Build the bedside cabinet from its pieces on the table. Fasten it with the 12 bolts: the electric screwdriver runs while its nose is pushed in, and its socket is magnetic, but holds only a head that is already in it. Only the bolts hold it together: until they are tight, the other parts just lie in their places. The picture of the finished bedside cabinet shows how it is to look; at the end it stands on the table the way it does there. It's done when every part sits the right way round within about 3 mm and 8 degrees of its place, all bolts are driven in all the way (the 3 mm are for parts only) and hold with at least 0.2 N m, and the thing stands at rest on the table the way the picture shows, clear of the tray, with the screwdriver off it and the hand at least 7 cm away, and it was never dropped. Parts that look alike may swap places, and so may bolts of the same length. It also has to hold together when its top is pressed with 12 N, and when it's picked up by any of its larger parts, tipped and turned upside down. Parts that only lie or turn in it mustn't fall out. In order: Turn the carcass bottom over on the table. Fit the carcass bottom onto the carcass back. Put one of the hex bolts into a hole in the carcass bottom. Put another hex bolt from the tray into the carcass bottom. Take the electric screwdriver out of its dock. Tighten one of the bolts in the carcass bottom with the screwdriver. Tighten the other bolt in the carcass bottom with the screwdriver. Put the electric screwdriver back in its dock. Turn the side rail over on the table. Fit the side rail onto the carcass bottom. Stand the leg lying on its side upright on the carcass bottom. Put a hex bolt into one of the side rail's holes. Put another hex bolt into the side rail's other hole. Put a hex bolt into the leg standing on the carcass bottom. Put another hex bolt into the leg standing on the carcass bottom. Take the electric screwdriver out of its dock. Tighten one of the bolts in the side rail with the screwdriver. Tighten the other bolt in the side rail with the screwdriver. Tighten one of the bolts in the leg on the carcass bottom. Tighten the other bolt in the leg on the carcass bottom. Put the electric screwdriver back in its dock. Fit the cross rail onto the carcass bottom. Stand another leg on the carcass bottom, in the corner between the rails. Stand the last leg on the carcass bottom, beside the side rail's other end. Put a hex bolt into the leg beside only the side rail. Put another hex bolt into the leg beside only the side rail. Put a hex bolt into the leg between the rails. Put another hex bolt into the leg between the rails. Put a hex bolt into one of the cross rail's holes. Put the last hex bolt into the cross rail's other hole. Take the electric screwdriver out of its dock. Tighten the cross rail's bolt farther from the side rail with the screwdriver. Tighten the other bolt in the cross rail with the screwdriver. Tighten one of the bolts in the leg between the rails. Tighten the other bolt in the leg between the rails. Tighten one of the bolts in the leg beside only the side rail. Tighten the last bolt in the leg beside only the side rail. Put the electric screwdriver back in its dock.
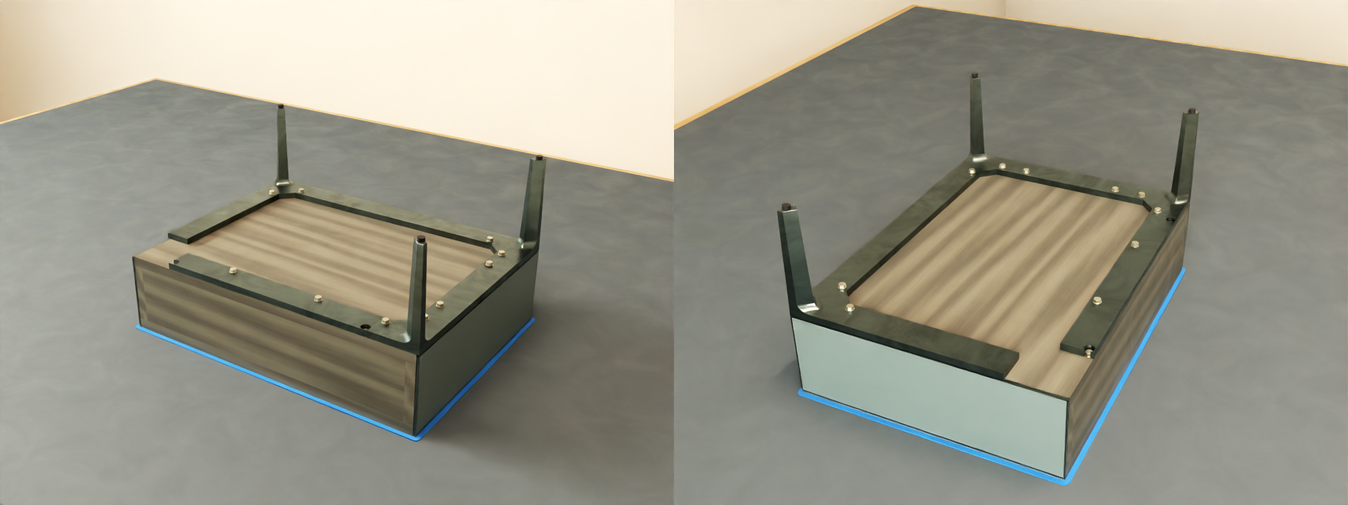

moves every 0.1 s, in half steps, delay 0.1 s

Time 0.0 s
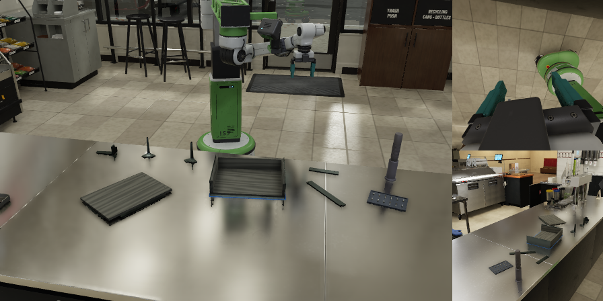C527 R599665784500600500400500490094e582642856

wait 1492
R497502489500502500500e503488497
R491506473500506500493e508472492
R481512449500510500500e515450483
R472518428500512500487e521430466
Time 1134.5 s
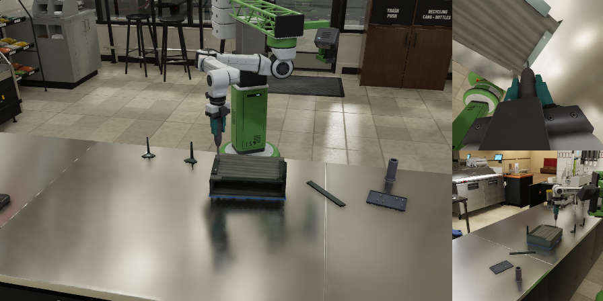C527 R491687660500600500421500438032e476631745

hold
hold
hold
hold
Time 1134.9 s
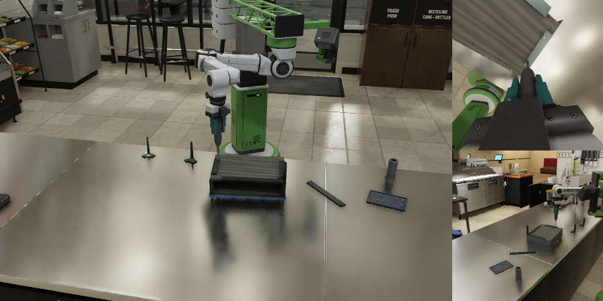C527 R491687660500600500421500438032e476631745

hold
hold
hold
hold
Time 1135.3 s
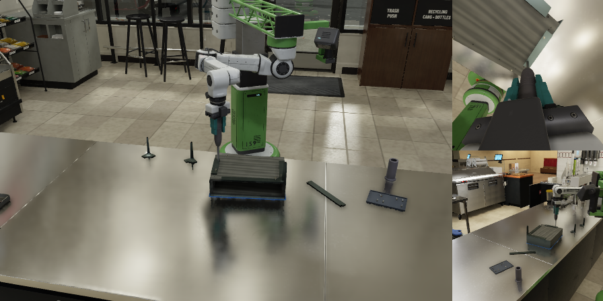C527 R491687660500600500421500438032e476631745

hold
hold
hold
hold
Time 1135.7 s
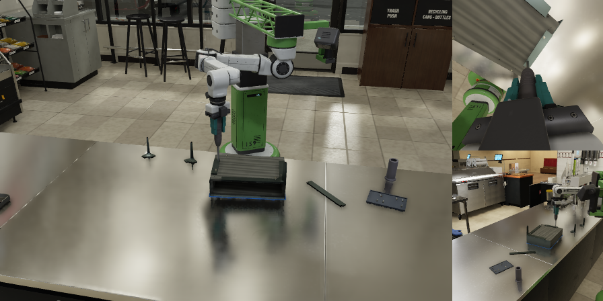C527 R491687660500600500421500438032e476631745

hold
hold
hold
hold
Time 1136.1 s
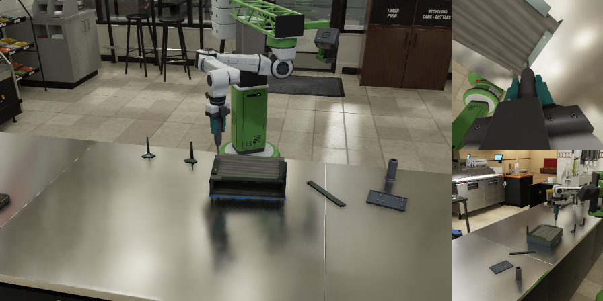C527 R491687660500600500421500438032e476631745

hold
hold
hold
hold
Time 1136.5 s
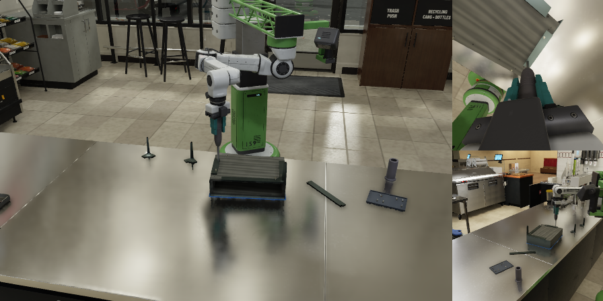C527 R491687660500600500421500438032e476631745

hold
hold
hold
hold
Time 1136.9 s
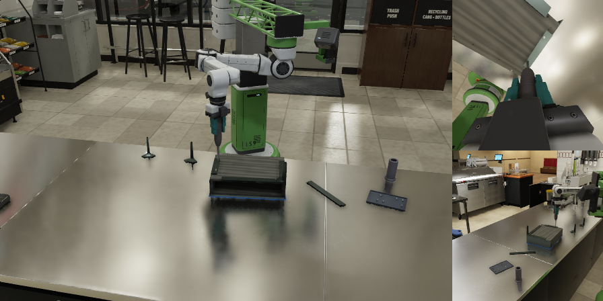C527 R491687660500600500421500438032e476631745

hold
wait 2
R500500500
R500482500
R501468488498494501500
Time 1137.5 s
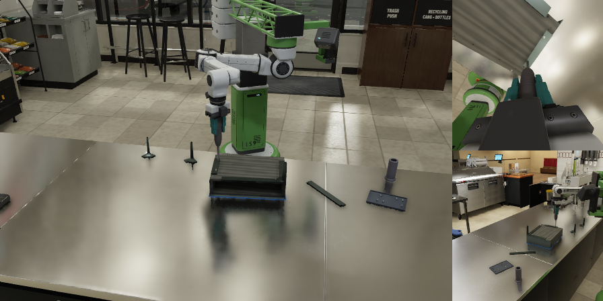C527 R491687660500600500421500438032e476631745

R499458465498486501500e508478469
R499460444500476500500
R495466426500466500500
R494476424500464500500e524494426
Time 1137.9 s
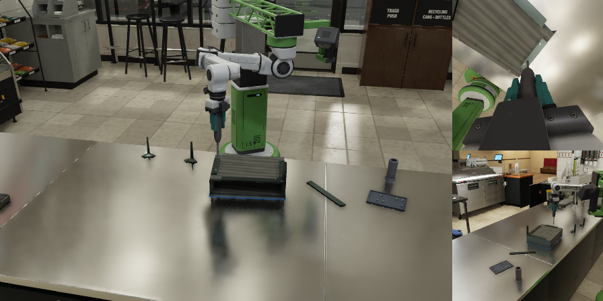C527 R491679653500600499428499431032e478628738

R492482436500472500500
R494488455498480501500
R495492472498488501500
R498496485500494500500
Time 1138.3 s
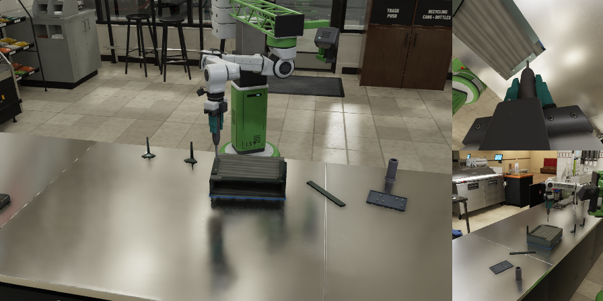C527 R489676639500600499445500417032e482627725

hold
R500498500
hold
hold
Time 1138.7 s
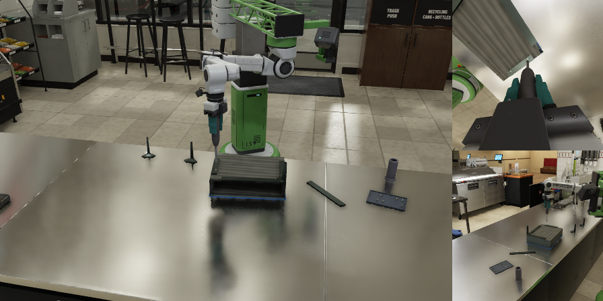C527 R489676637500600499447500415032e483628723

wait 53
R500500500
R499512502
R499522502e497508505
R499526502
R500522500
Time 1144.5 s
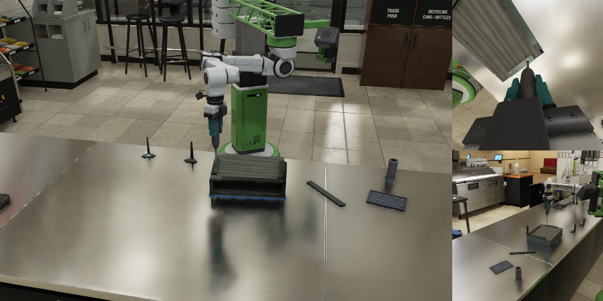C527 R489679637500600499447500415032e483629723

R498516499
R498508499
hold
hold
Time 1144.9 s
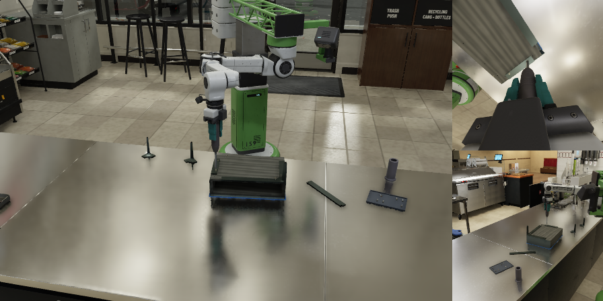C527 R489683637500600499447500415032e482631723

R499498502
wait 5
R500498500
R500500500
R500502500
R500502500
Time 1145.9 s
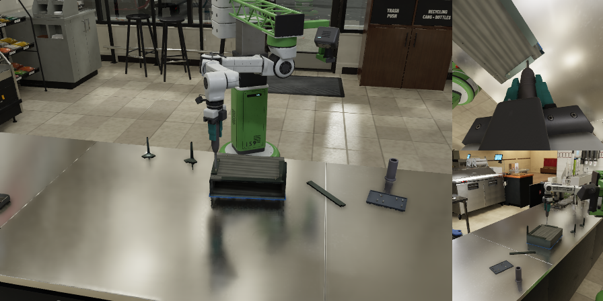C527 R488683637500600499447500415032e482631723

R500502500
R500502500
R500504500
R500504500
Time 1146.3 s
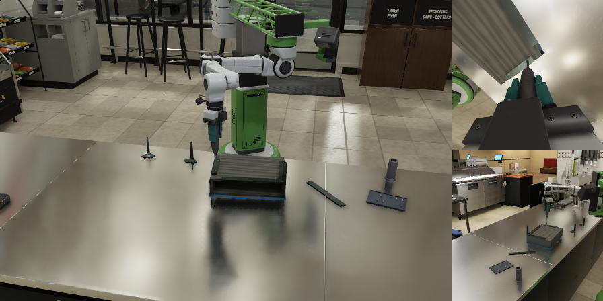C527 R488684637500600499447500415032e482632723

R502506501
R502508501
R502510501
R500510500
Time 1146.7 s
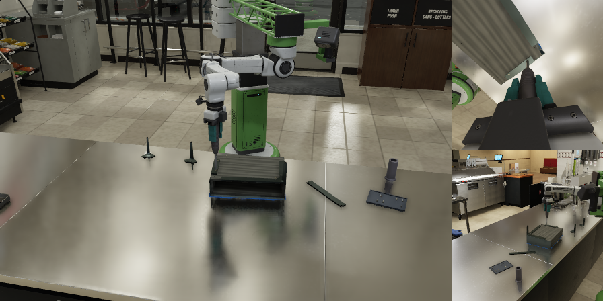C527 R489685637500600499447500415032e482632723

R500510500
R500512500
R500512500
R500510500
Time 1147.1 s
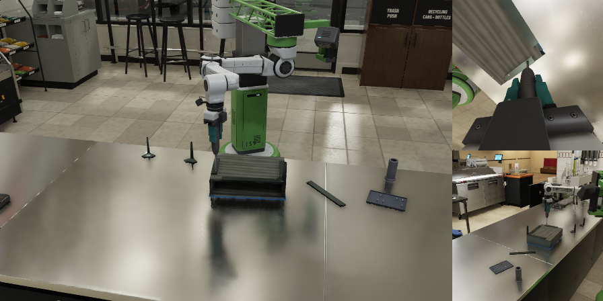C527 R489685637500600499447500415032e482633723

R500510500
R499510502
hold
R499510502
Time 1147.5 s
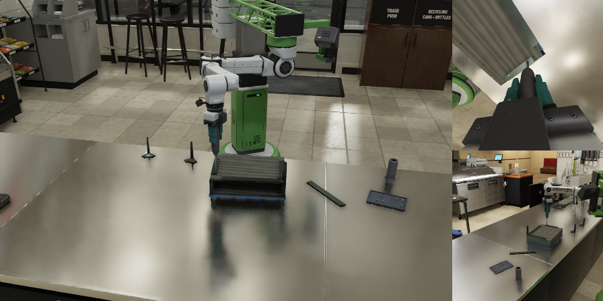C527 R489686637501600499447500415032e482633723

hold
R502510501
R500512500
hold
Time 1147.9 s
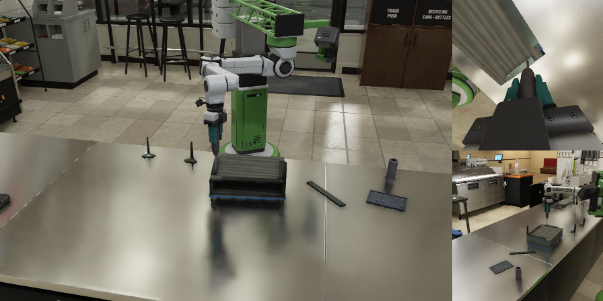C527 R489686637500600499447500415032e482633723

hold
hold
hold
hold
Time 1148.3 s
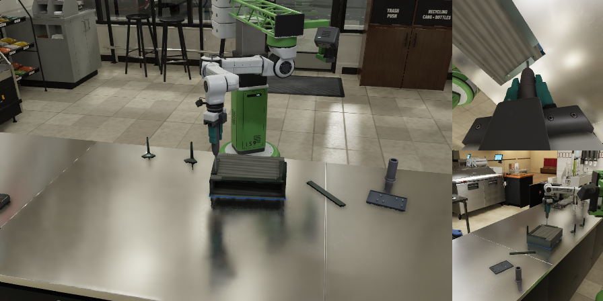C527 R489686637501600499447500415032e482634723

hold
hold
hold
hold
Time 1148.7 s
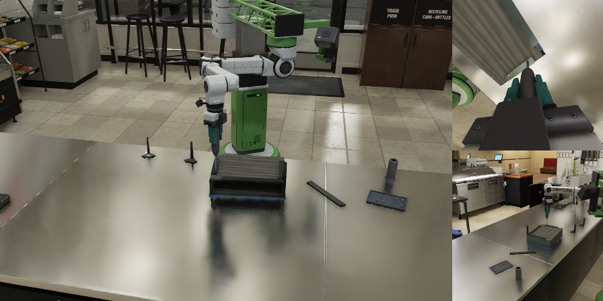C527 R489686637500600499447500415032e482634723

hold
R500510500
hold
hold
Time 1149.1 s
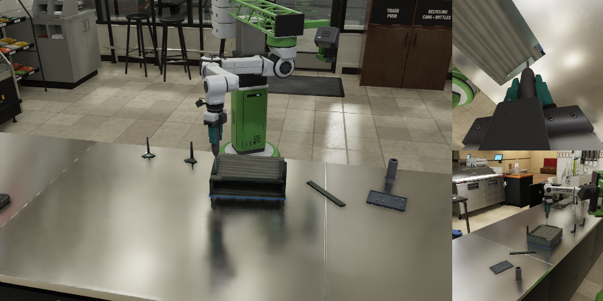C527 R489686637500600499447500415032e482634723

R500510500
hold
hold
R501510502
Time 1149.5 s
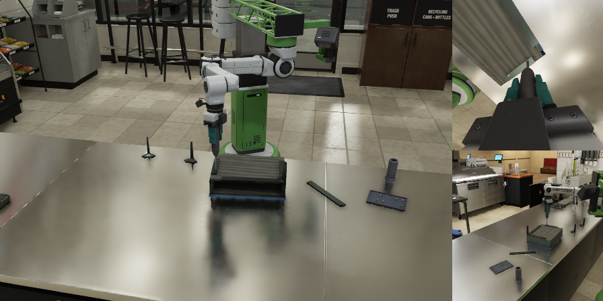C527 R489687637500600500447500415032e482634723

hold
R499510502
R500510500
R500510500
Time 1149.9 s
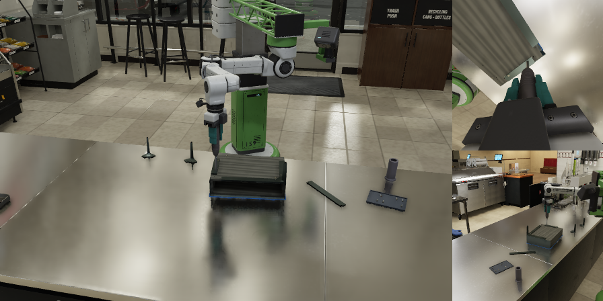C527 R489687638500600499447499415032e482634724

R500510500
R500510500
R500512500
hold
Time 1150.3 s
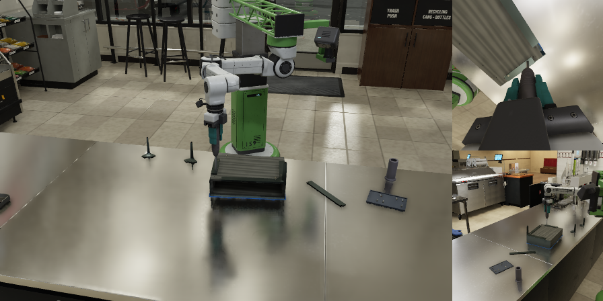C527 R489687637500600499447500415032e482634723

Re499500504
hold
hold
hold
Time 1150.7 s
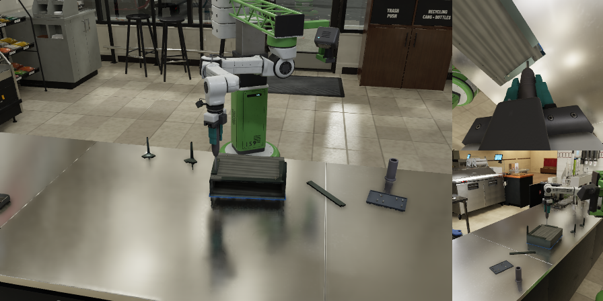C527 R489687637500600500447500415032e482633723

hold
hold
R499510502
hold
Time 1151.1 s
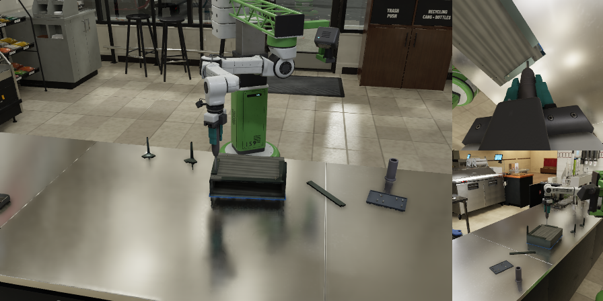C527 R489687637500600500447500415032e482633723

hold
hold
hold
hold
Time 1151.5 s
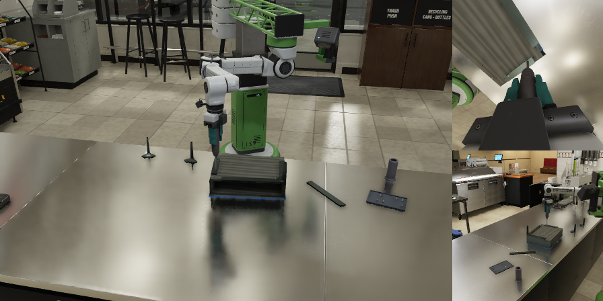C527 R489687638500600499447500415032e482634723

hold
hold
hold
hold
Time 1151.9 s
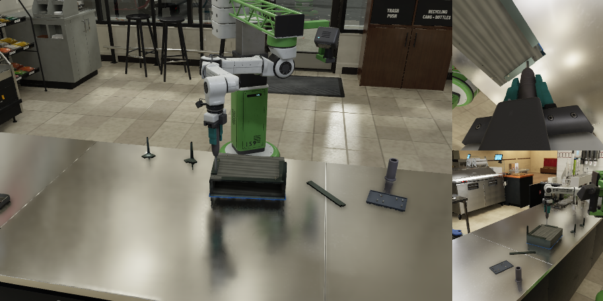C527 R489687638500600499447500415032e482634723

hold
hold
hold
hold
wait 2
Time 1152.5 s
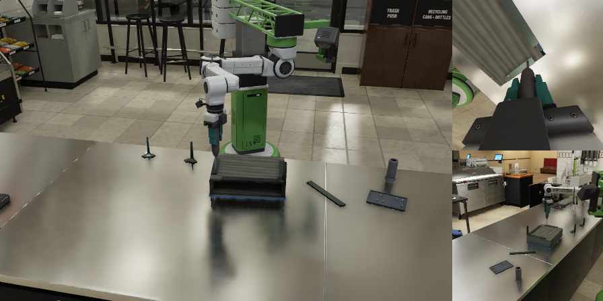C527 R489687638500600499447500415032e482634723

hold
hold
hold
hold
hold
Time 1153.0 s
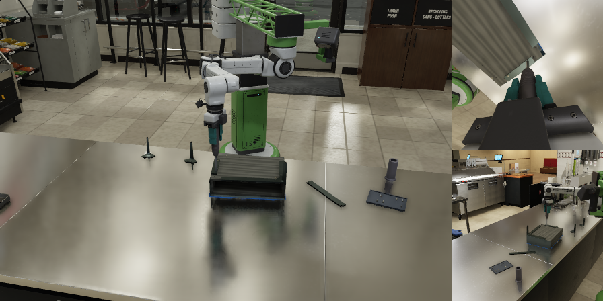C527 R489687638500600499447500415032e482633723

hold
hold
hold
hold
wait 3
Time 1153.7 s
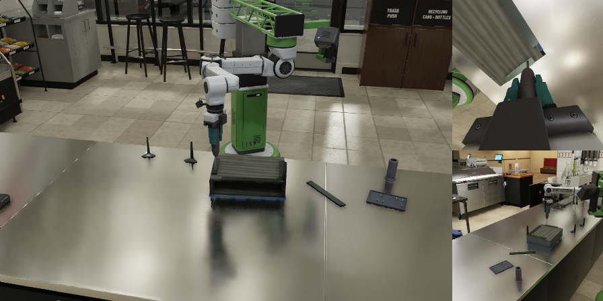C527 R489687638500600499447500415032e482633723

hold
hold
hold
hold
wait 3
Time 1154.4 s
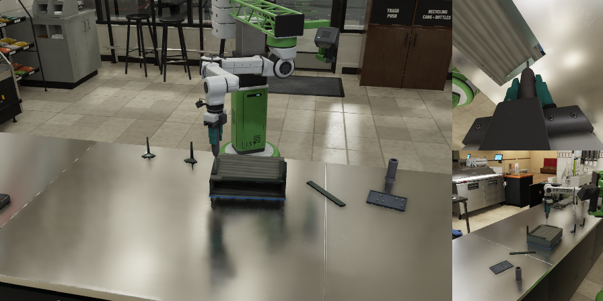C527 R489687638500600499447500415032e482633723

hold
hold
hold
hold
hold
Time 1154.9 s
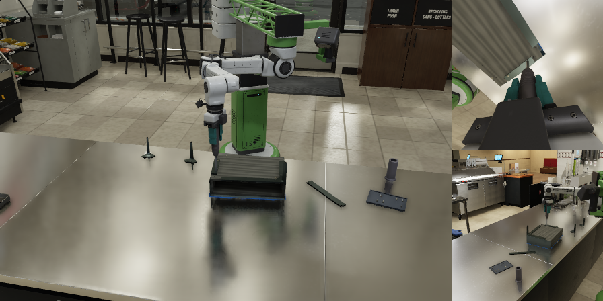C527 R489687638500600499447500415032e482633723

hold
hold
hold
hold
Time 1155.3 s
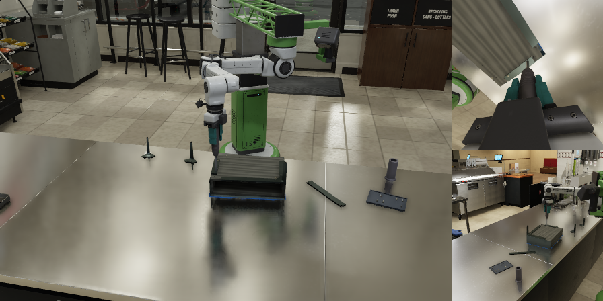C527 R489687638500600499447500415032e482633723

hold
hold
hold
hold
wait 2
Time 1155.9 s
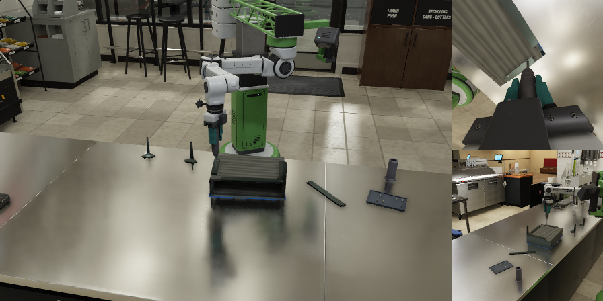C527 R489687638500600499447500415032e482633723

hold
hold
hold
hold
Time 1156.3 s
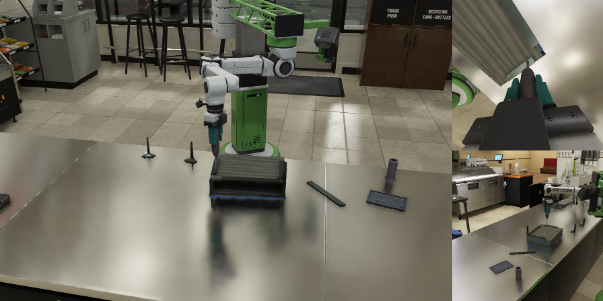C527 R489687638500600499447500415032e482633723

hold
hold
hold
hold
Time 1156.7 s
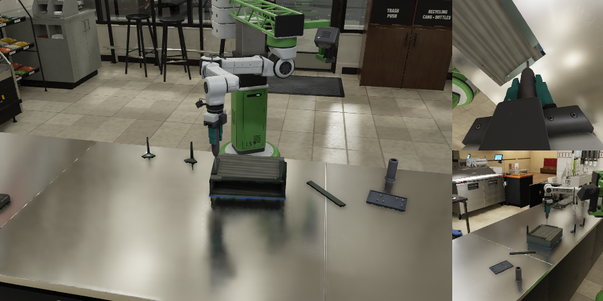C527 R489687638500600499447500415032e482633723

hold
hold
hold
hold
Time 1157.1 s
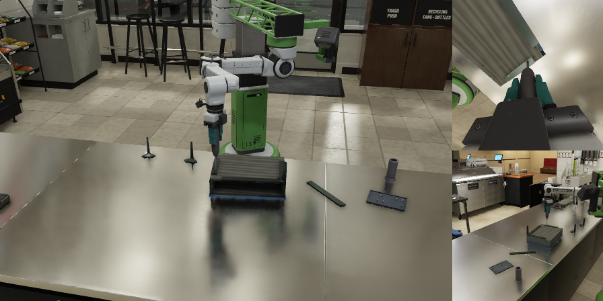C527 R489687638500600499447500415032e482633723

hold
hold
hold
hold
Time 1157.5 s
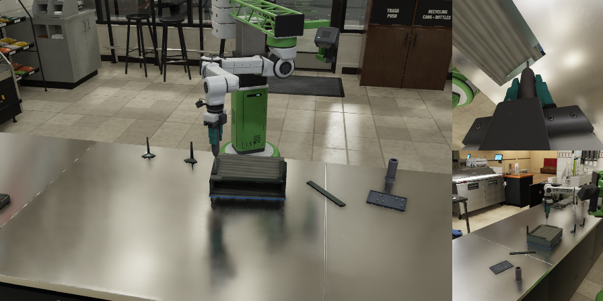C527 R489687638500600499447500415032e482633723

hold
hold
hold
hold
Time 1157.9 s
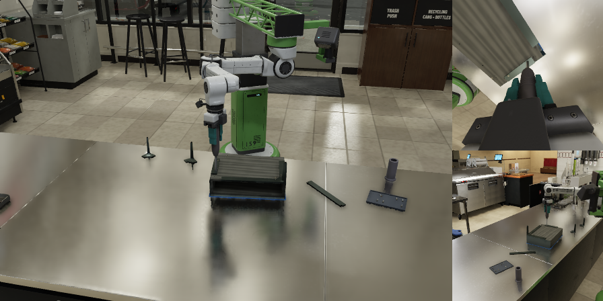C527 R489687638500600499447500415032e482633723

hold
R500504500
R500488500
R507474498500502500500
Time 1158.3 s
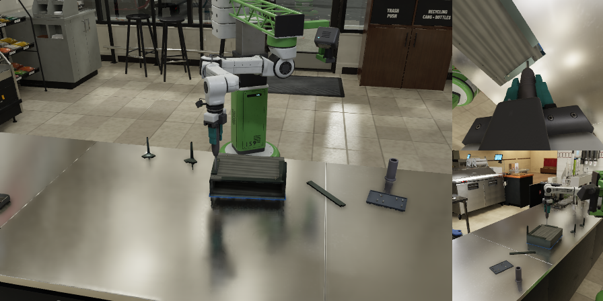C527 R489687637500600499447500415032e482633723

R523466492500506500500
R543464485500514500500
R570476477500524500500e516476471
R588486472500530500500
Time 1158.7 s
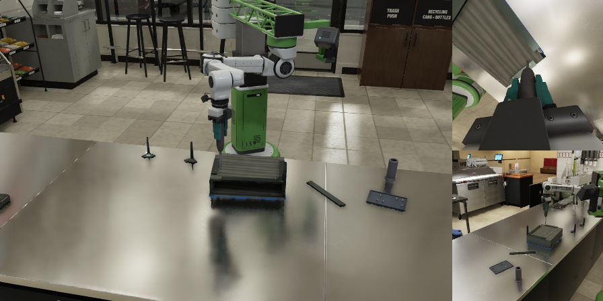C527 R495680635500600499440500420032e484630721

R597488470500530500500
R597490470500530500500e531486454
R595484472500532500500
R594484475500532500500
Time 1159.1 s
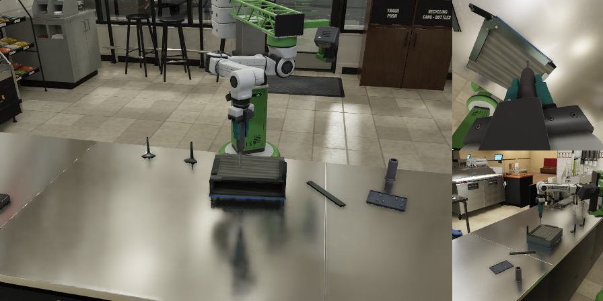C527 R516678629500600499423500436032e489627712

R593488477500532500500e535484456
R591494477500530500500
R587494478500528500500
R578492480498524499500e539490463
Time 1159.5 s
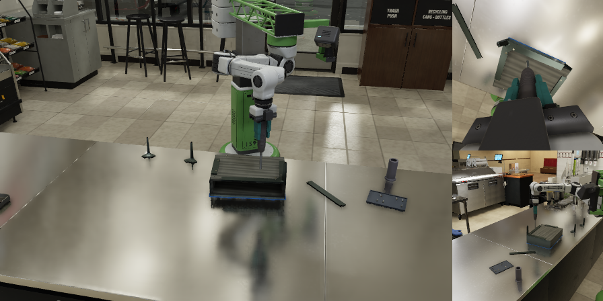C527 R536677623500600500410500455032e497624702

R560490483498518499500
R539492486500514500500
R523494490500508500500
R514498495500504500500
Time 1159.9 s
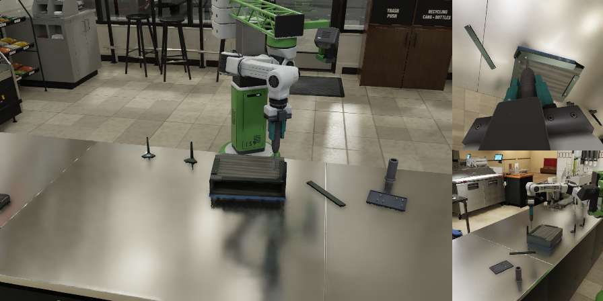C527 R548675620500600499405499468032e504622695

hold
hold
hold
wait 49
R500502500
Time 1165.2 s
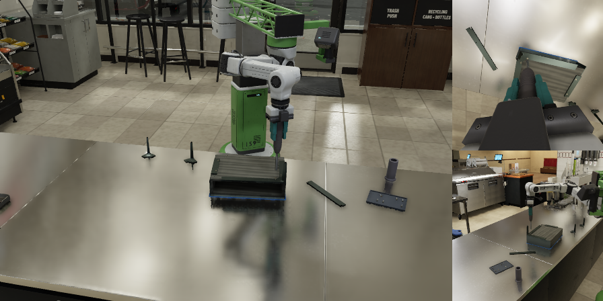C527 R549675619500600499405499469032e506622694

R500512500
R498522499
R499526498
R499524498
